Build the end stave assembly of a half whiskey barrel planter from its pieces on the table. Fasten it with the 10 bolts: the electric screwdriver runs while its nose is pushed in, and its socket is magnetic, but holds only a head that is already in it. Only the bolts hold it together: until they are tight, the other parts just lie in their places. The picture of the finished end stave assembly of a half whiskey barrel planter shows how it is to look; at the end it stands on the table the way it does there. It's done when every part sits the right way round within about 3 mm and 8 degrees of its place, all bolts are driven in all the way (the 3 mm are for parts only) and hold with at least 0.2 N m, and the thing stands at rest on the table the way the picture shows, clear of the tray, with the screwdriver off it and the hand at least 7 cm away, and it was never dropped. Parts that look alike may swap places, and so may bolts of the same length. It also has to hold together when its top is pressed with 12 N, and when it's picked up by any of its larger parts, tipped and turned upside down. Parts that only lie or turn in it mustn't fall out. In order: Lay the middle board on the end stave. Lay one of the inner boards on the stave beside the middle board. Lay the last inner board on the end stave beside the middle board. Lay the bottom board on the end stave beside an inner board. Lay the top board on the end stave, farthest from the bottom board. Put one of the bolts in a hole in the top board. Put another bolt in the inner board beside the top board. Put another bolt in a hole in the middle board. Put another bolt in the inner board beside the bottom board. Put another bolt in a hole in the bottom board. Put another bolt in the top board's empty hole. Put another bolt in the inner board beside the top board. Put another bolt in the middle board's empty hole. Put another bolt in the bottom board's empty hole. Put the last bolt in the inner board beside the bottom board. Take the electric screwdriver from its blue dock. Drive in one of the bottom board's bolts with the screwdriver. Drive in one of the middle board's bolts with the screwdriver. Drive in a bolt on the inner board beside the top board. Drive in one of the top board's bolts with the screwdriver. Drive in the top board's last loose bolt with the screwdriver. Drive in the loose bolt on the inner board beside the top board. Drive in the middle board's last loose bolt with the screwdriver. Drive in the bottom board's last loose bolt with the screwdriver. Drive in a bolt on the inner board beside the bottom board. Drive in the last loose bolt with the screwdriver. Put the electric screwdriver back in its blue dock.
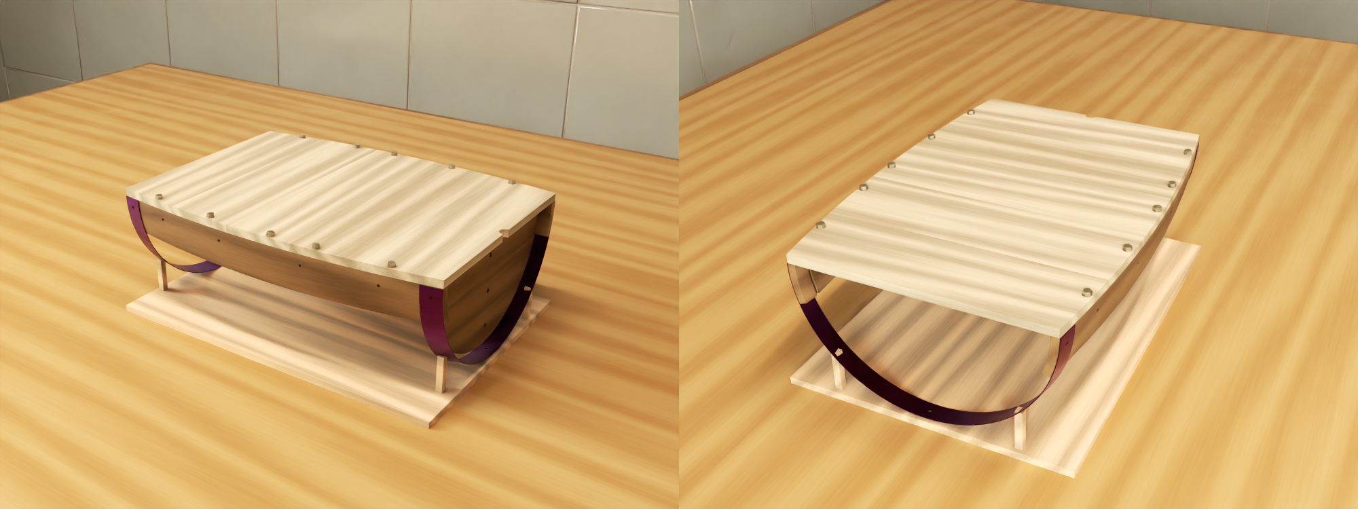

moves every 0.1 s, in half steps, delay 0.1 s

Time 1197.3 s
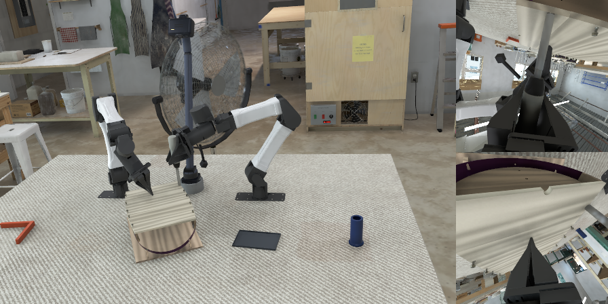C522 R411684613554578469578467552000 L425657630411525461541504409029

hold
hold
hold
hold
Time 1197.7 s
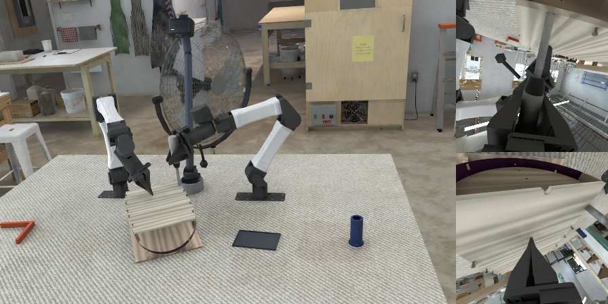C522 R411684613554578469578467552000 L425657630411525461541504409029

hold
hold
hold
hold
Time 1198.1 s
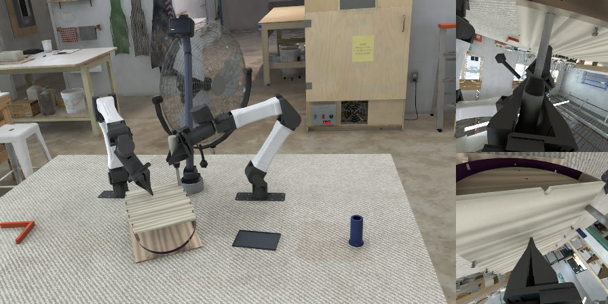C522 R411684613554578469578467552000 L425657630411525461541504409029

hold
hold
hold
hold
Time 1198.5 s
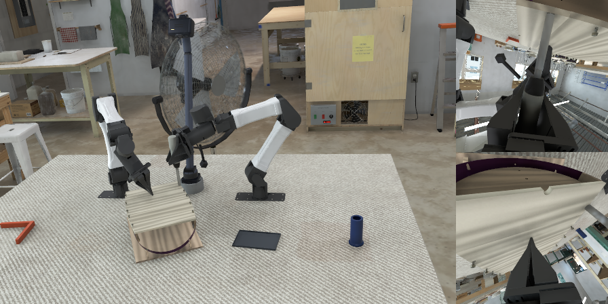C522 R411684613554578469578467552000 L425657630411525461541504409029

hold
hold
hold
hold
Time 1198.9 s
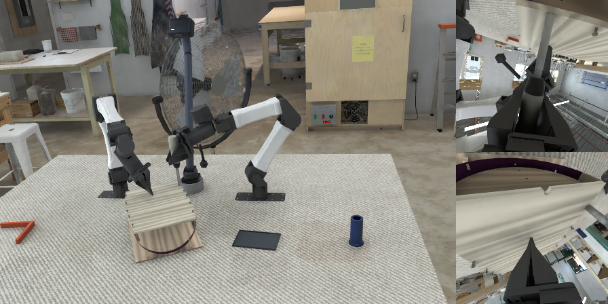C522 R411684613554578469578467552000 L425657630411525461541504409029

hold
hold
hold
hold
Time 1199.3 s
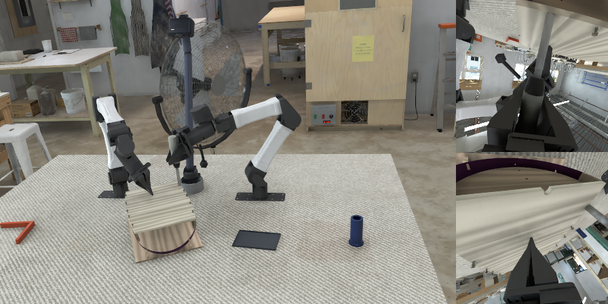C522 R411684613554578469578467552000 L425657630411525461541504409029

hold
hold
hold
hold
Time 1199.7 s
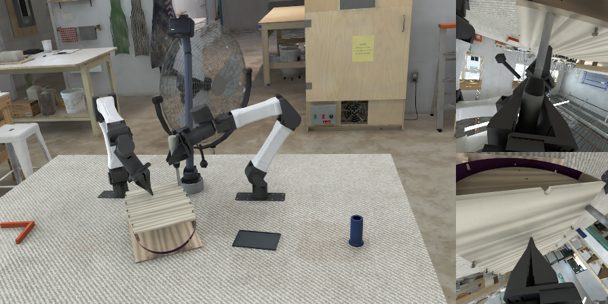C522 R411684613554578469578467552000 L425657630411525461541504409029

hold
hold
hold
hold
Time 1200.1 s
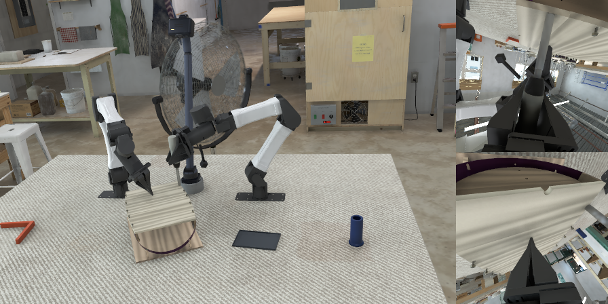C522 R411684613554578469578467552000 L425657630411525461541504409029

hold
hold
hold
hold
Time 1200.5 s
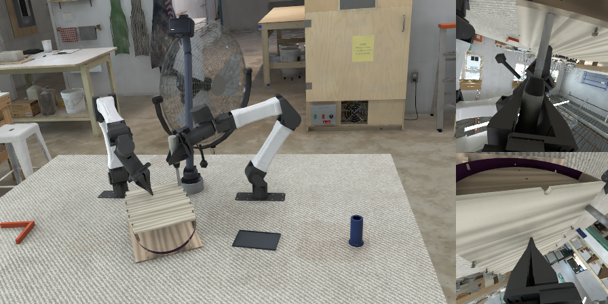C522 R411684613554578469578467552000 L425657630411525461541504409029

hold
hold
hold
hold
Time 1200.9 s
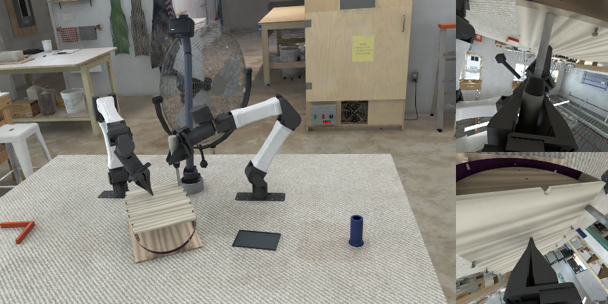C522 R411684613554578469578467552000 L425657630411525461541504409029

hold
hold
hold
hold
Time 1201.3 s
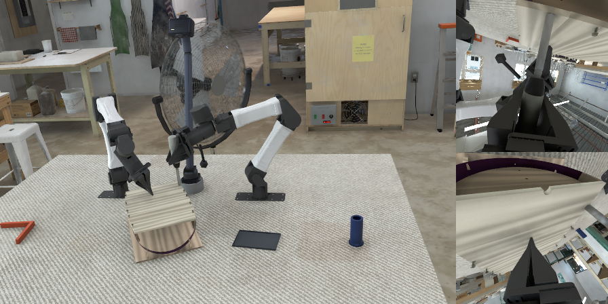C522 R411684613554578469578467552000 L425657630411525461541504409029

hold
hold
hold
hold
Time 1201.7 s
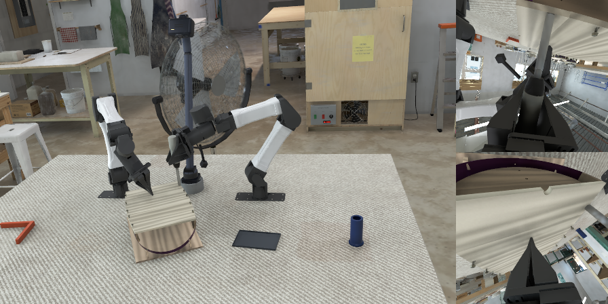C522 R411684613554578469578467552000 L425657630411525461541504409029

hold
hold
hold
hold
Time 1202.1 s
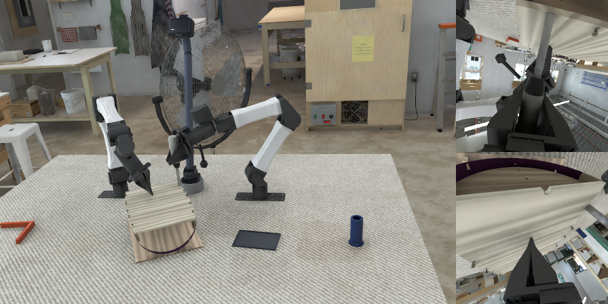C522 R411684613554578469578467552000 L425657630411525461541504409029

L545604503504500457500
L526552497499498478500
L510496493497496499500
L498436488495496521500
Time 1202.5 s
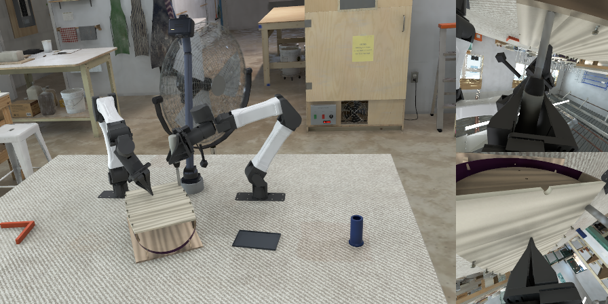C522 R411684613554578469578467552000 L425656629411524461541504409029

L492392489492498536500
L490364490492498548500
L488348491491496550500
L487344493492496552500
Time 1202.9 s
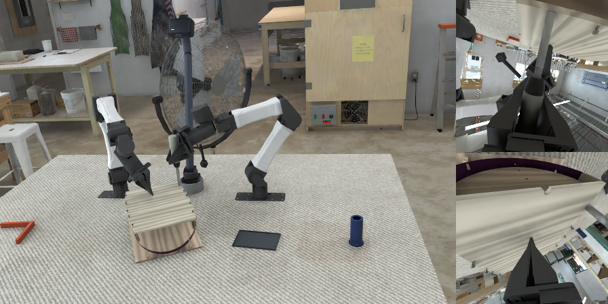C522 R411684613554578469578467552000 L425655629411523461541504409029

L487350493492498548500
L493386495494498535500
L500434500496500518500
L504462498498498505500
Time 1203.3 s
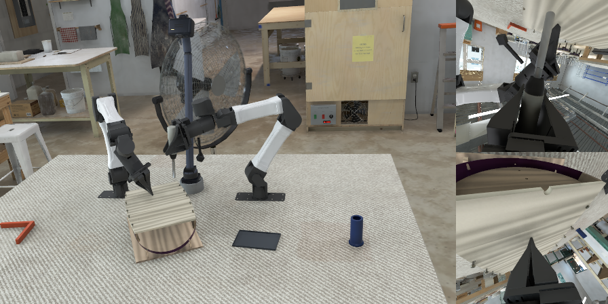C522 R411684613554578469578467552000 L424645628410514460541506409029

L504474495498498501500
L504474482497496504500
L506470465498494508500
L511460440495488512500
